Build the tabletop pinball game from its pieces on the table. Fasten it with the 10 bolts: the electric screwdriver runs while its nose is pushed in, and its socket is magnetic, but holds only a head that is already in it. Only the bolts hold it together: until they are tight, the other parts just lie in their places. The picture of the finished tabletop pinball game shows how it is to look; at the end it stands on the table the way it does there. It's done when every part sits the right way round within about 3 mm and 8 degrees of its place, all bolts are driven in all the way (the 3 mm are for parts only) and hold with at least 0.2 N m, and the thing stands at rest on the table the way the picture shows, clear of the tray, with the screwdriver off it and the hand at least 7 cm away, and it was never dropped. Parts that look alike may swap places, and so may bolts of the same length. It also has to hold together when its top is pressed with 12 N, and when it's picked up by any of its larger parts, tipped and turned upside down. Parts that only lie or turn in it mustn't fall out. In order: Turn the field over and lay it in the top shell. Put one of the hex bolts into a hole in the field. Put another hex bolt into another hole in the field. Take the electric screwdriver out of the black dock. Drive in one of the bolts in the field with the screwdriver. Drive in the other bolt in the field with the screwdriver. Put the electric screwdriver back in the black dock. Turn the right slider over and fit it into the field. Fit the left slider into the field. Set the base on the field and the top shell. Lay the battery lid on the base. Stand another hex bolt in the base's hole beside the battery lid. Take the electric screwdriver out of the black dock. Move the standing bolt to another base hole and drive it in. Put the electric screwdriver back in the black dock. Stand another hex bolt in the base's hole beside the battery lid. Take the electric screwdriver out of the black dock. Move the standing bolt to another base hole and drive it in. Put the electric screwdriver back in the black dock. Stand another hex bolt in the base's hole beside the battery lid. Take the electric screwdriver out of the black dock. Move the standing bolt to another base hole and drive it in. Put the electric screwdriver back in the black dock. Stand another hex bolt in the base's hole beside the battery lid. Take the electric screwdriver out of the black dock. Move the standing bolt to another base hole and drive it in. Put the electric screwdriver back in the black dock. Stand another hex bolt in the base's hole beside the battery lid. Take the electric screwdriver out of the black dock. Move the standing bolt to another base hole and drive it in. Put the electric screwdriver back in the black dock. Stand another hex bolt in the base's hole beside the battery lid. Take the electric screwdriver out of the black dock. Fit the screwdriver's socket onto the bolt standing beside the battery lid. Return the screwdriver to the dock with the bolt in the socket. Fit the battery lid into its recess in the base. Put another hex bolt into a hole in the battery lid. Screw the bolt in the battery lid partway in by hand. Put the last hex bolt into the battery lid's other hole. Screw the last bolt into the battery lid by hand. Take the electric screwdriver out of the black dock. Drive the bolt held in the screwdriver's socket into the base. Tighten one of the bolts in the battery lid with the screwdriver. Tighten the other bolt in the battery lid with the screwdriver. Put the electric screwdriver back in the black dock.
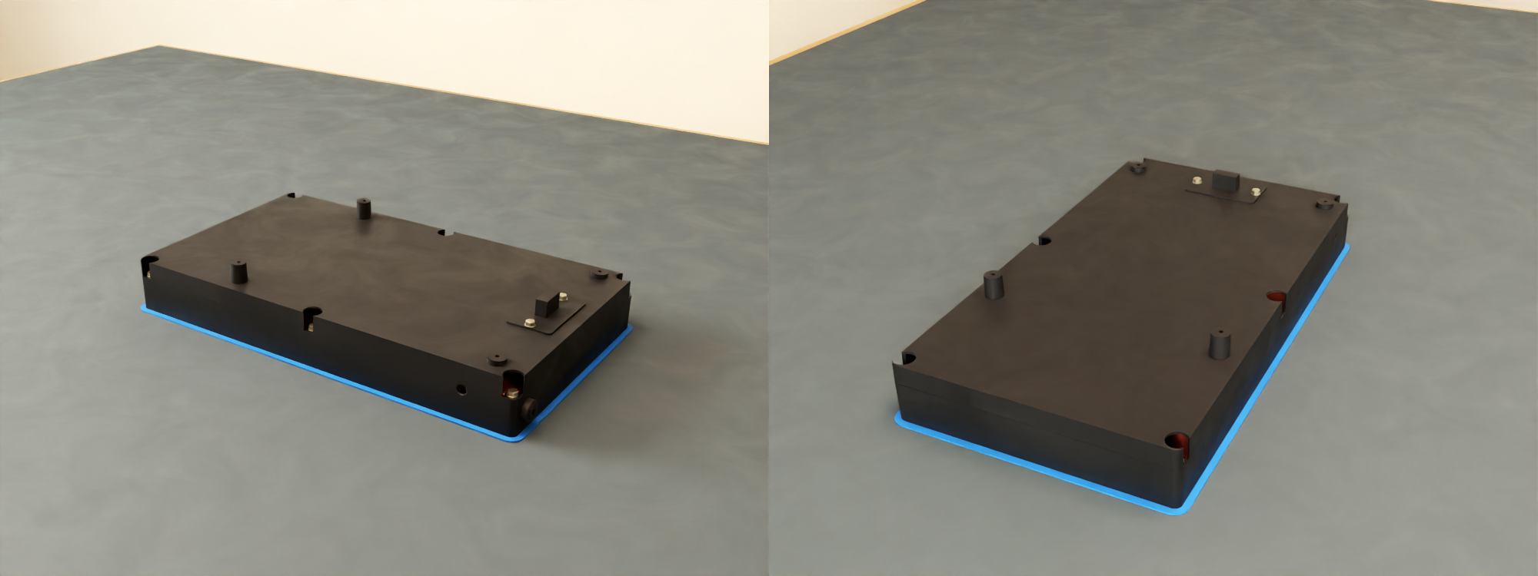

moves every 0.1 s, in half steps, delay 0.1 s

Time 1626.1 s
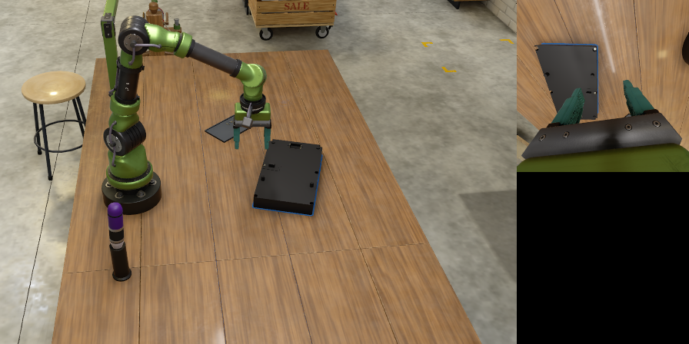C537 R501738595501600505400501503072e430652587

R491478449502558501500
R493482451503558499500
R493486449503558499500
R489492448503558499500
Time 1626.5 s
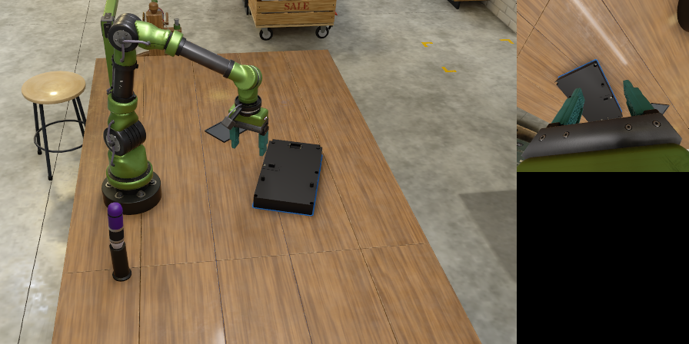C537 R500733584504600506411501546072e424651588

R489496450503558499500
R488498454501558498500
R486500451501558498500
R486500451501558496500
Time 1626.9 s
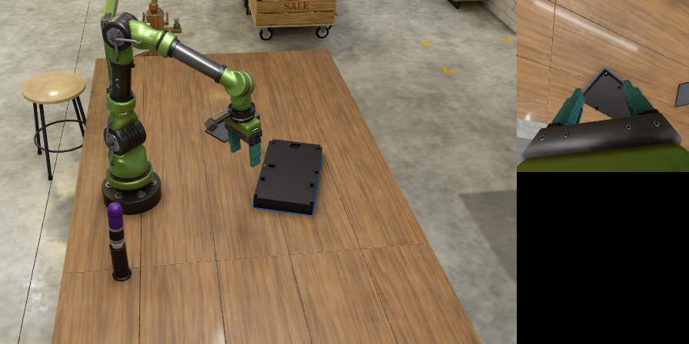C537 R497732573508600505440501580072e421651589

R487500450501558496500
R489500450501558498500
R489500450501558498500
R486498451501558496500
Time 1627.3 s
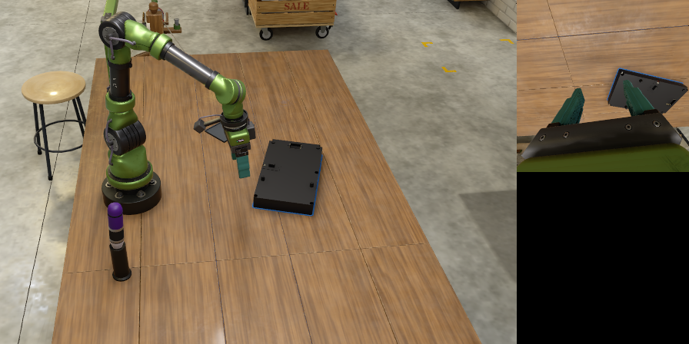C537 R494732562512599502480501598072e420650590

R484498453499558496500
R484500453499558497500
R479500453499558497500
R474500456499558497500
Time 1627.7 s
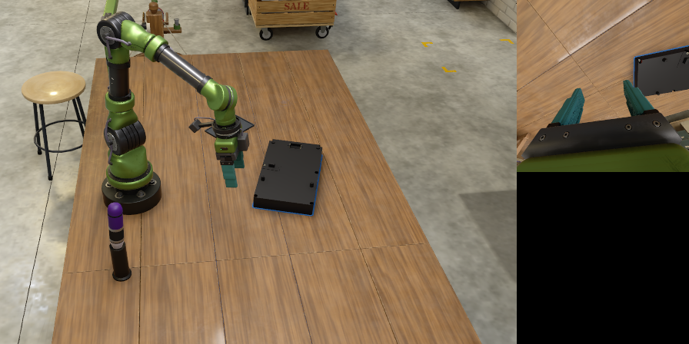C537 R491732551514599496525500597072e418650590

R469500459499558497500
R469502459499560497500
R467502458497560497500
R463502459496558499500
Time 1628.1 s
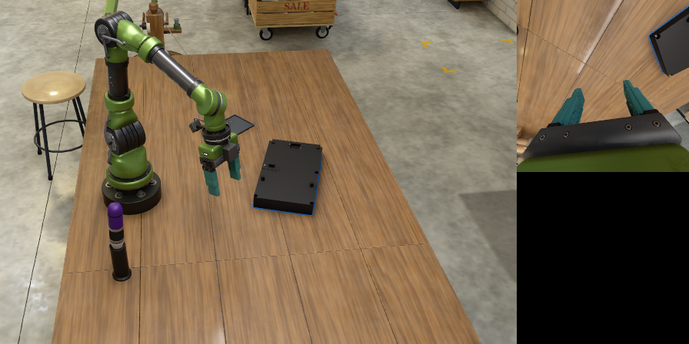C537 R484732542513598489565500576072e417650591

R466500457498558499500
R467500458498558499500
R465500459496558499500
R466498462496558499500
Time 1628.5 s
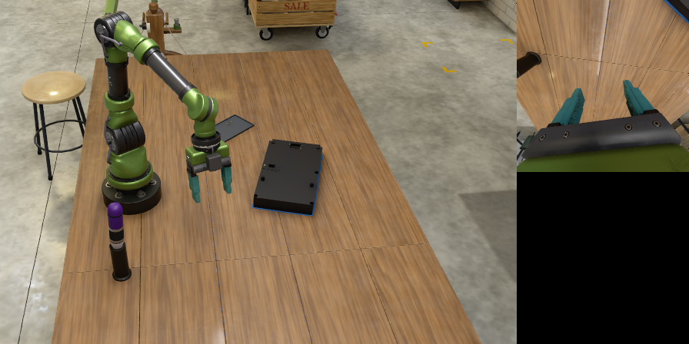C537 R477732533508598482591500541072e417650591

R466498464496558499500
R464498463496560499500
R461496466496560501500
R458494467497558501500
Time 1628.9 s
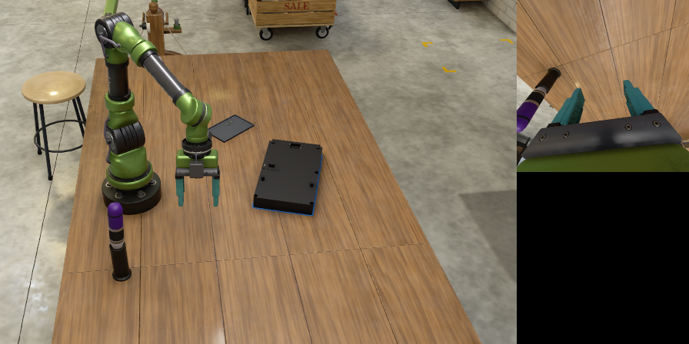C537 R469732524499598478600500496072e417650590

R455494469497558501500
R454492473497558501500
R453490476497558501500
R450490478497558503500
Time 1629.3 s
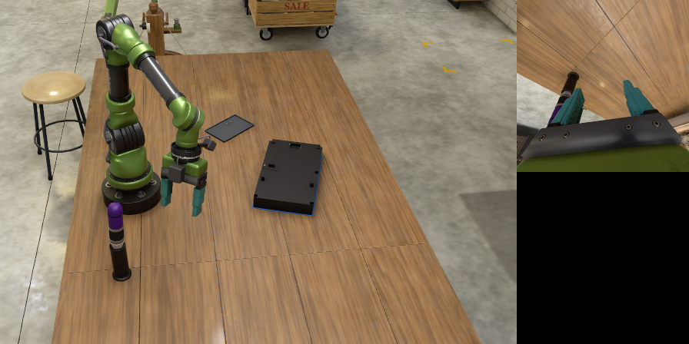C537 R459730518489597479589500454072e418650587

R449490483497558503500
R449488488497558503500
R449486494497558503500
R448486500497556503500
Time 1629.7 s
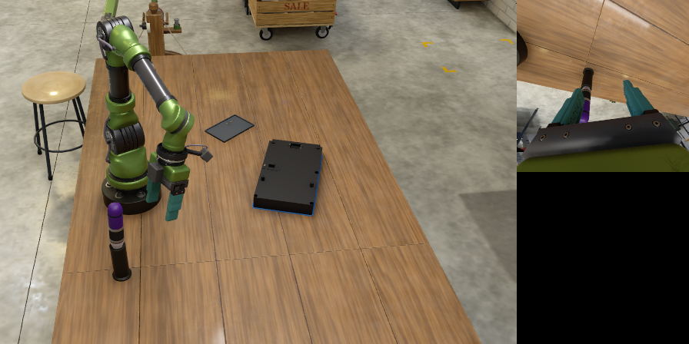C537 R447728514478596484560500420072e418651586

R451486503499552502500
R458488505499546502500
R465494505499538504500
R467500504499530502500
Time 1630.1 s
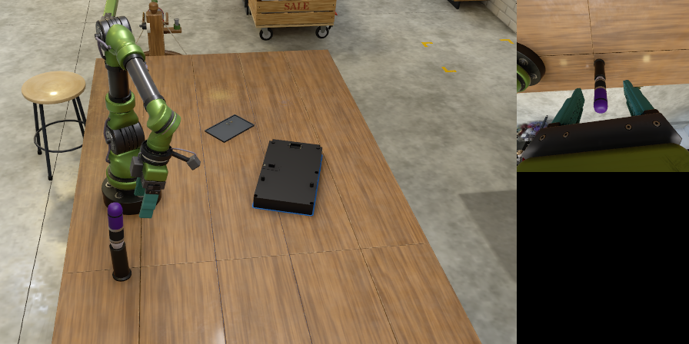C537 R437725515473596493525500403072e417650586

R474508502502518501500
R482514498
R492512499499500502500
R498504499
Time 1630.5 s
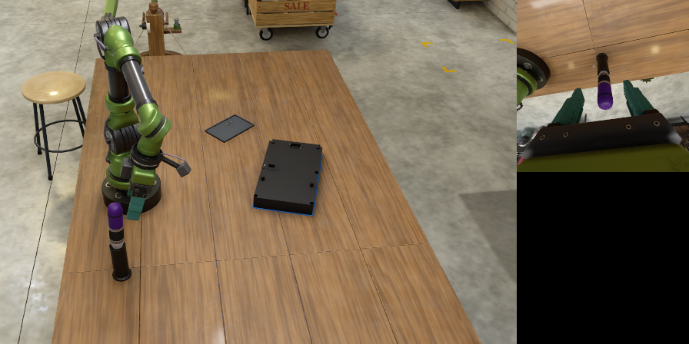C537 R432727515471596496514500401072e417650585

hold
hold
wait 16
R494508500500500500484
R477532499
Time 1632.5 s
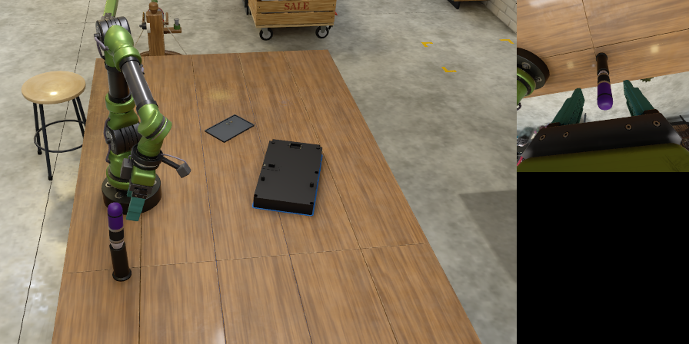C537 R432727515471596496515500401072e417650585

R461552496
R456558494
R458554495
R468542496
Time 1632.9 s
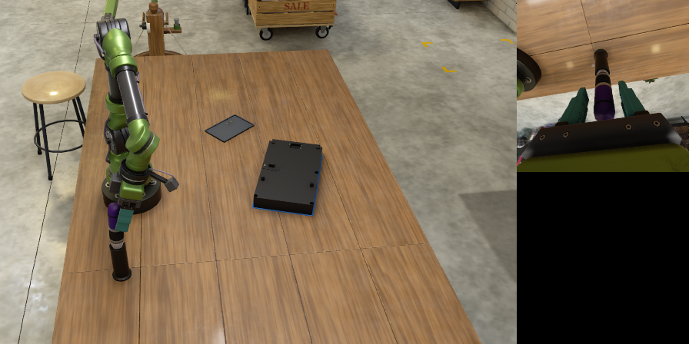C537 R424738514471596496514500401056e417651584

R480530498
R485518499
R489512501
hold
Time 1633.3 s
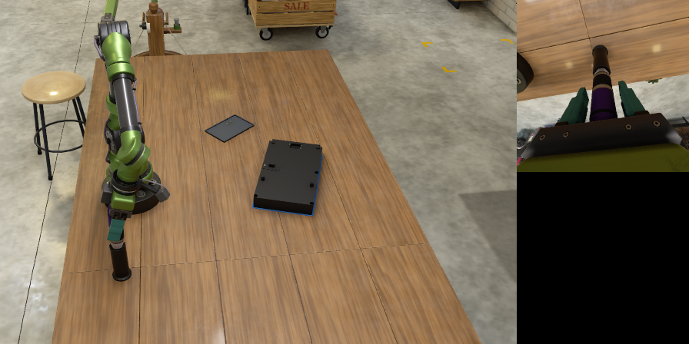C537 R419744514471596496514500401056e418651582

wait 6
R500500500500500500460
R500500500500500500460
R500500500500500500460
hold
hold
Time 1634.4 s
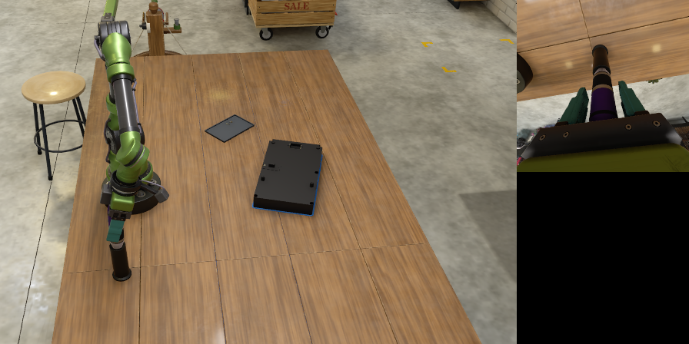C537 R419744514471596496515500401056e418651582

R500500500500500500460
R500500500500500500490
R500500500500500500490
R500500500500500500490
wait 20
R500498500
R500486500
R500470500
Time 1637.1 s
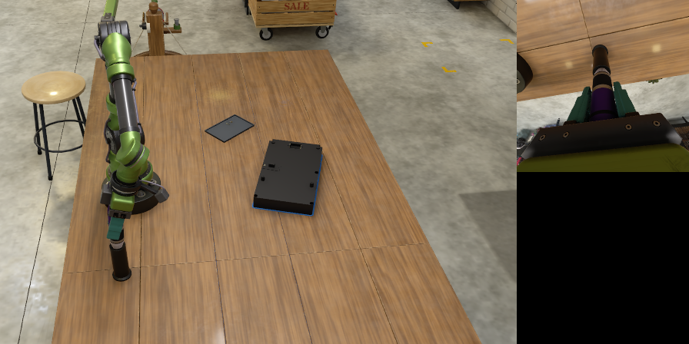C537 R419744514471596496515500401039e418651582

R501446498
R503430499
R501416498
R498406499e476498522
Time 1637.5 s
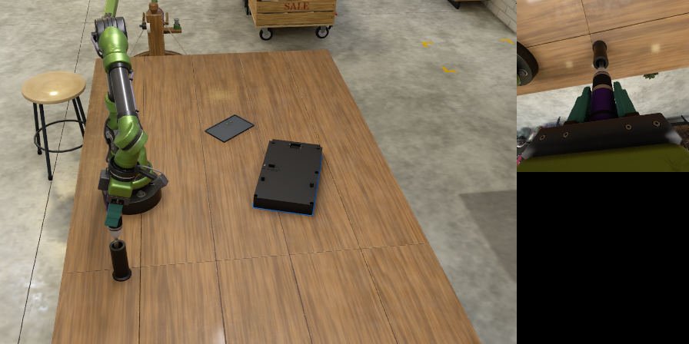C537 R419732514471596496515500401039e416650586

R515408499500498500500
R543420497500494500500
R570452491500482500500
R592488488500468500500
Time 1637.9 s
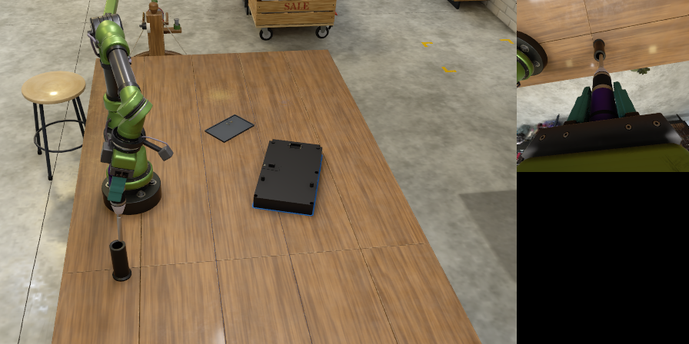C537 R425713513471596494518500402039e413650589

R601508493500458500500
R602512504501452498500
R600512522501450498500
R597512538501450498500
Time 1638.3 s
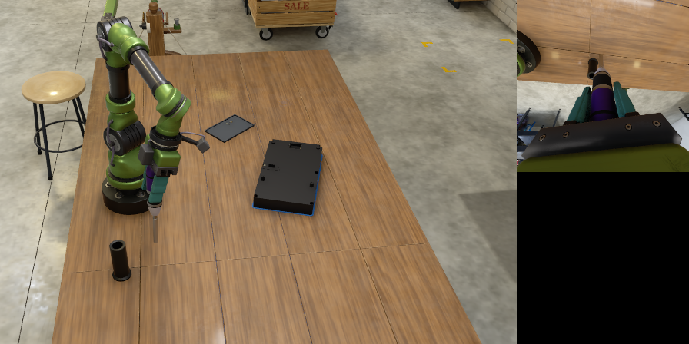C537 R447715513475596486549500413039e418651585

R591512551501450498500
R586512559501452498500
R581512566501452498500
R578510571503452499500
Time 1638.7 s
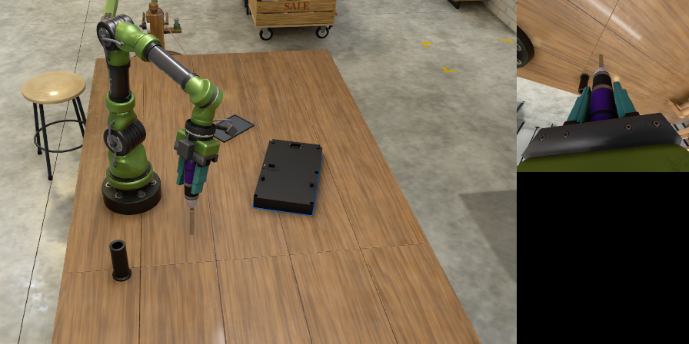C537 R467718525482596478578500437039e419650587

R576508575503450499500
R574508577500450500500
R565508578500452500500
R556508581503452499500
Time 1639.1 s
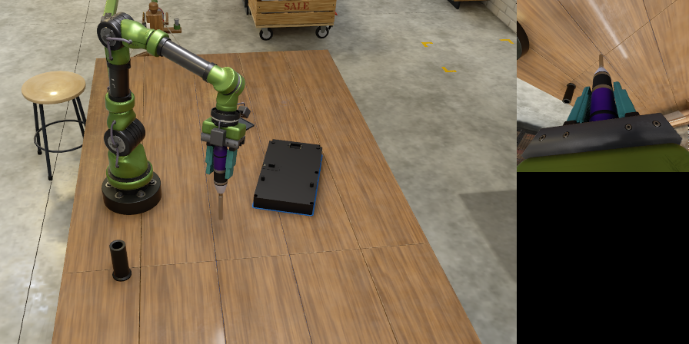C537 R483721542492596473596500470039e419650589

R547508589503450499500
R540510597502450501500
R539510599502452501500
R539512599502452501500
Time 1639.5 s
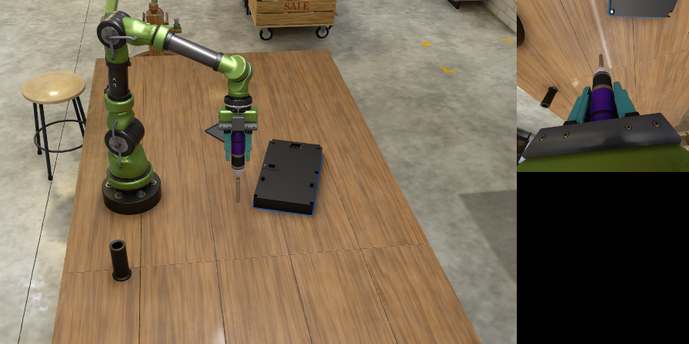C537 R493723562502596473600501508039e418650591

R539510599503452499500
R539506601503452499500
R534504603502452501500
R528506602500454500500
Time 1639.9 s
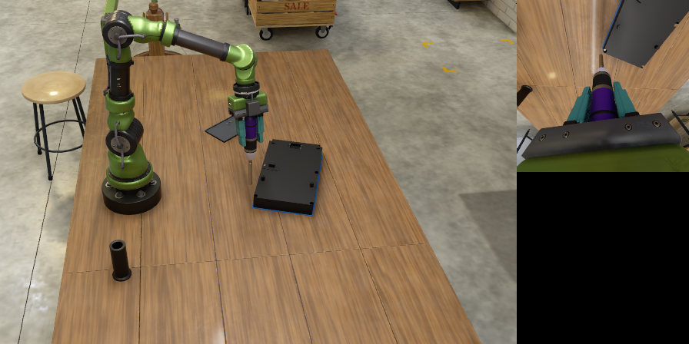C537 R502725584511597477590500543039e420650592

R529508598500458500500
R532508595502462501500
R534510584502466501500
R533510574500472500500
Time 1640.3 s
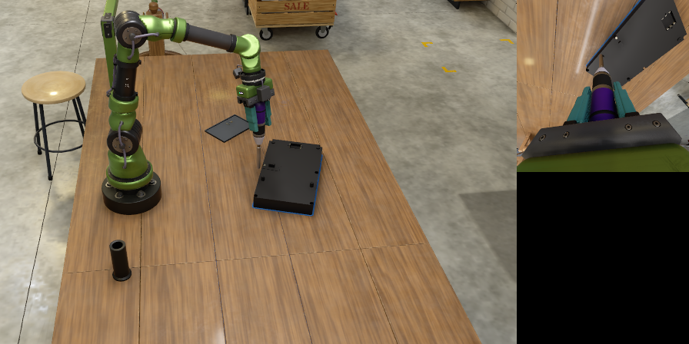C537 R508727606517597482572501569039e426651593

R527510559500478500500
R519512544503484499500
R511514525503490499500
R505516510
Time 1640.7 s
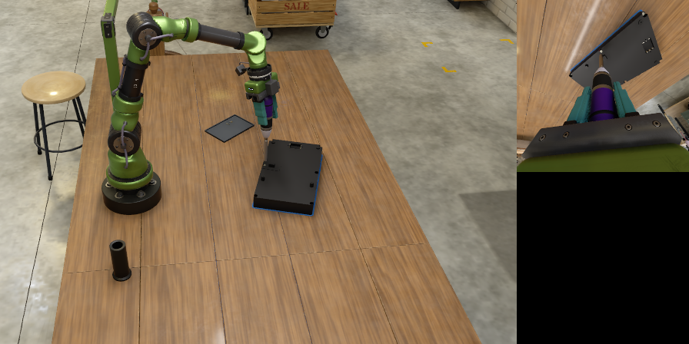C537 R514730617520597485561500579039e434653595

R501512503
R500502500500500500500
hold
hold
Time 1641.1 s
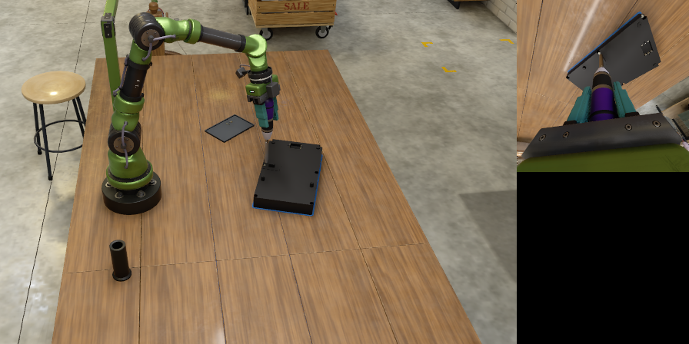C537 R514733618520597485560500580039e435653596

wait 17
R501502498499500502500
R499506496501500504500
R499508496503500505500
R501506496
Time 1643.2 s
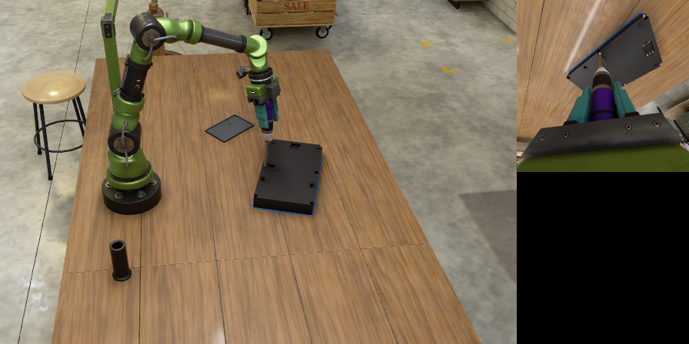C537 R514733618518597485560501580039e436653595

R501502498
hold
hold
hold
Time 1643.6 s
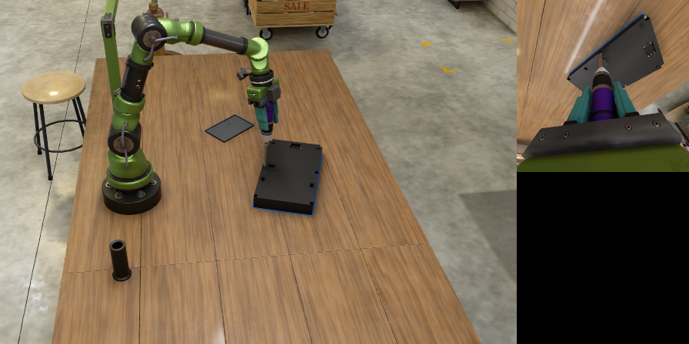C537 R514734617517598486560501580039e436654595

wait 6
R500500500
hold
R499502502
R499504502
R498504499
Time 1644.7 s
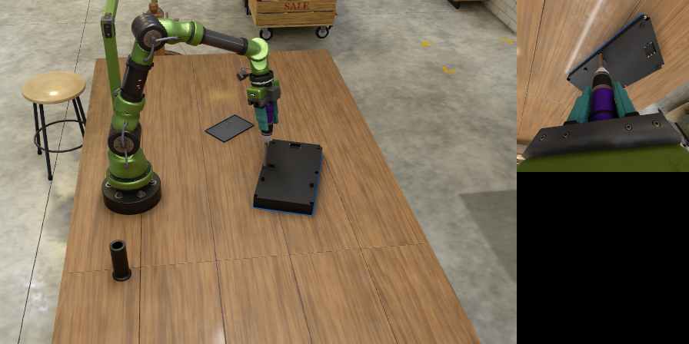C537 R514735617517598486560501580039e437654595

hold
hold
R500502500
hold
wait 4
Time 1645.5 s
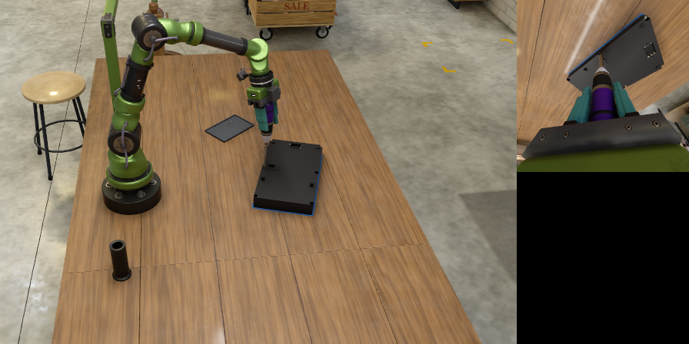C537 R514735617517598486560501580039e437654595

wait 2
R502502501
hold
R501502503
R497502501
hold
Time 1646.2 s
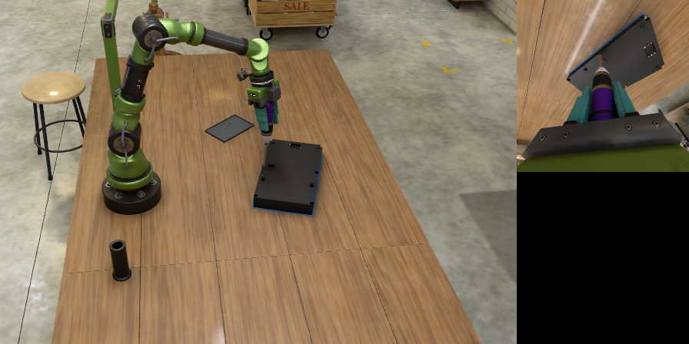C537 R514735617517598486560501580039e437654595

R497500497
R499500496
hold
R505500497
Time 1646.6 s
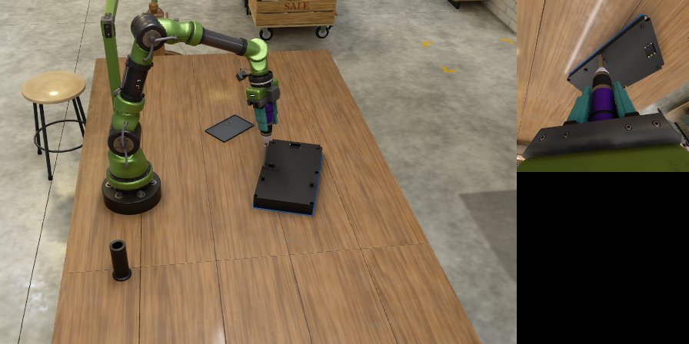C537 R514735617517598487560500580039e436653595

R504500499
R503500503
R501500504
R496500505
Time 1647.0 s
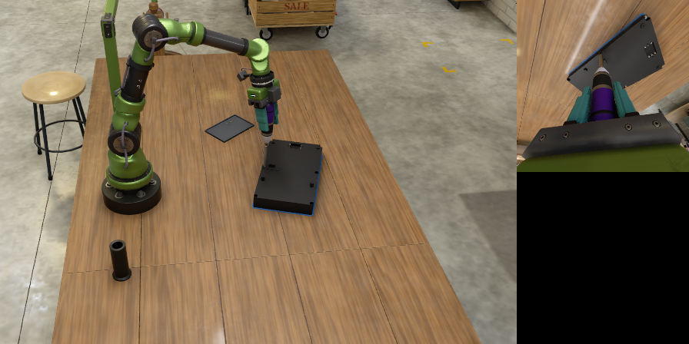C537 R514735617517598486560501580039e437654595

R495500503
R494500500
R497500497
R502500494
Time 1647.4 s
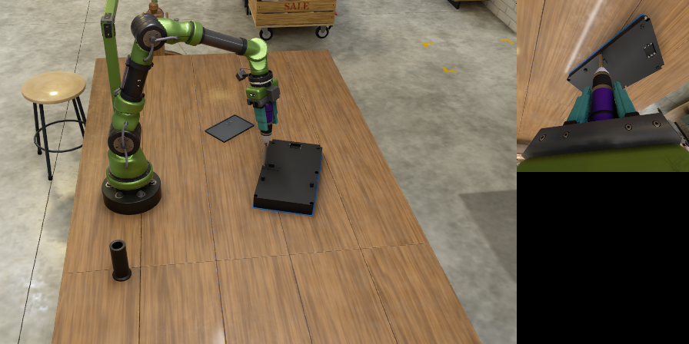C537 R513735618518597486560501580039e436653595

R506500496
R507500498
R506500502
R502500507
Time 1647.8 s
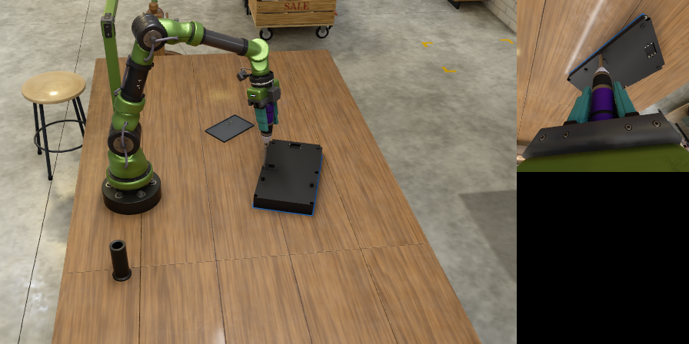C537 R514735617517598486560501580039e437654595

R498500508
R496500505
R497500501
R501502498
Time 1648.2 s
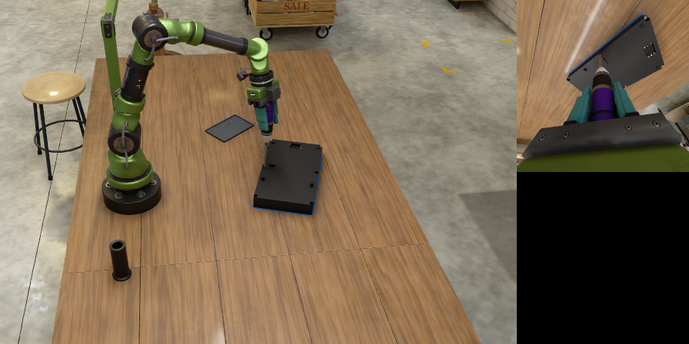C537 R514735618517597486560501580039e437654596

R501502496
hold
hold
hold
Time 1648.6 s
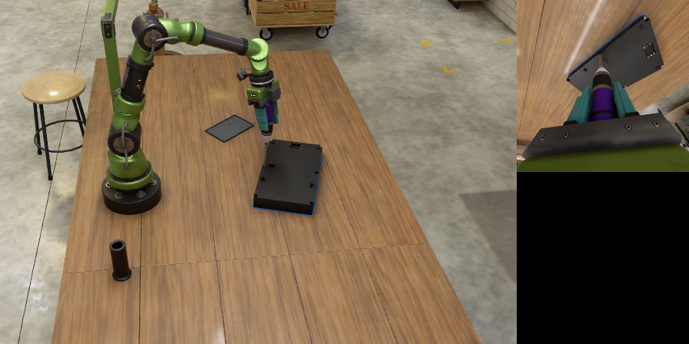C537 R514735618517598486560501580039e437654595

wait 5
R500502500498494499500
R502502501498480499500
R502500501498468499500
R501502503500464500500
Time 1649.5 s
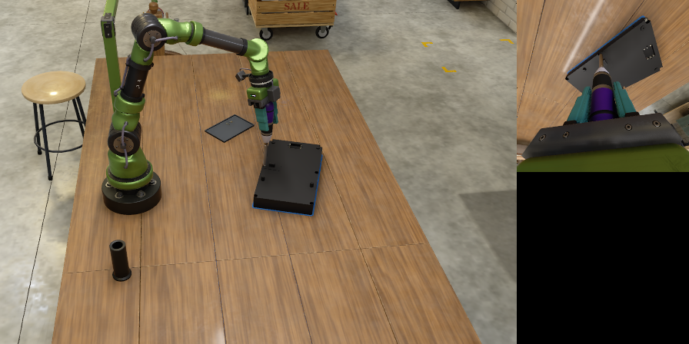C537 R514735618518598487554501584039e436653595

R501502503500464500500
R499502502500464500500
R500502500500462500500
R502502501498462499500
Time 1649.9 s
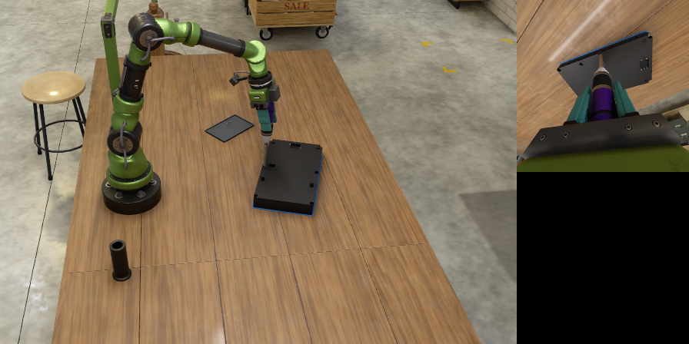C537 R514735618521597493530501595039e434653594

R502502501498464499500
R503498505500464500500
R501498504500462500500
R498498506500462500500
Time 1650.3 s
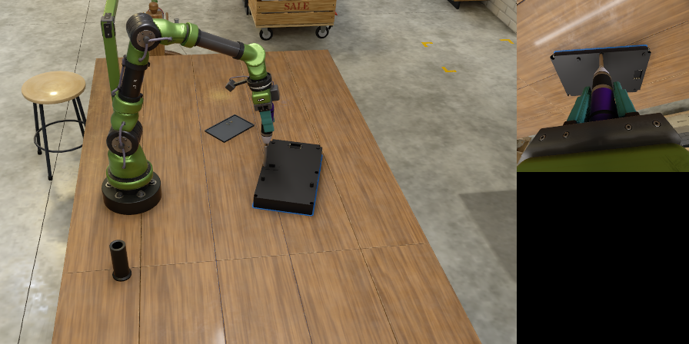C537 R515736618522598498502501600039e433653593

R499498504500464500500
R499498502500464500500
R500498500500464500500
R501498503500464500500
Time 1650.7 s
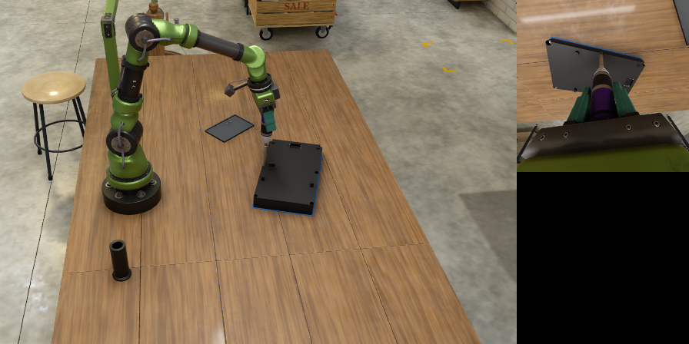C537 R514736619522598505473501596039e433652592

R501500504500462500500
R499500504500462500500
R499498502500468500500
R499498502500482500500
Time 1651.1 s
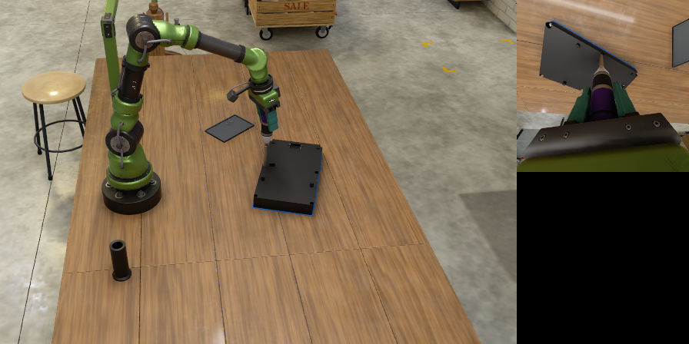C537 R514736620519598511447501585039e434653592

hold
hold
hold
hold
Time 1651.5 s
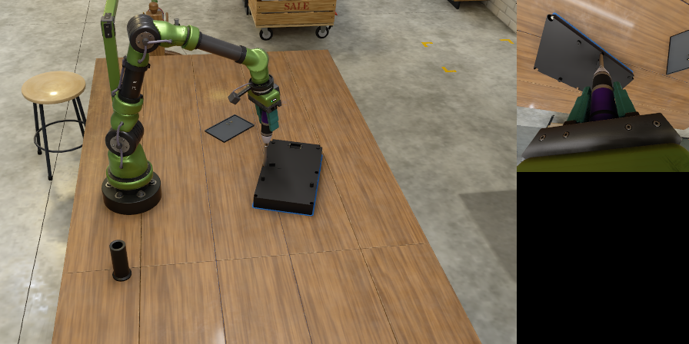C537 R514736620518598512441501581039e434653591

hold
hold
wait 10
R500496500
R498492499
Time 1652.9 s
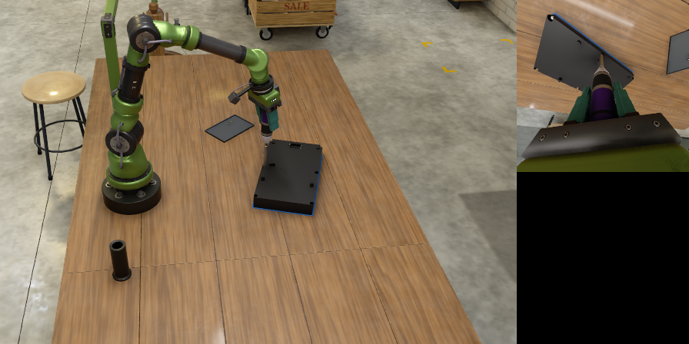C537 R514736620519598512441501581039e434653591

R500488500
R502486501
R502488501
R500488500
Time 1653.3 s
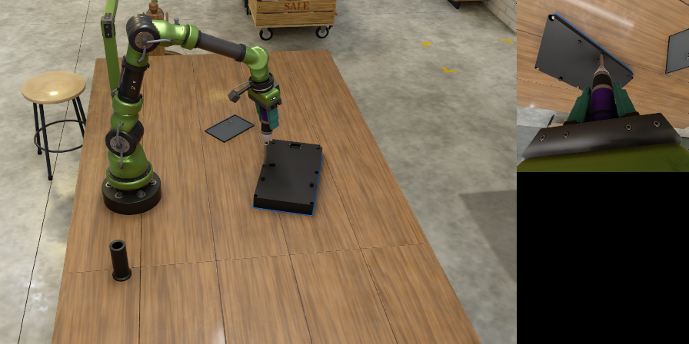C537 R514734620518598512441501581039e433653591

R497482501
R496478505
R492482512500496500500
R488488517
